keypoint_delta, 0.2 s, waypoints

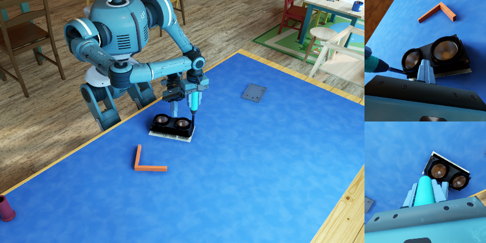R 65 897 1174, 1 100 -1, -90 0 -43, 34. L -22 987 1200, 2 59 -81, -72 57 40, 0. Base. Camera 1056, 1 65 76, 100 -2 0

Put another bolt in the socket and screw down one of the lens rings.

R500502499469501486530501515 L500503499498503503498503502 B500500500
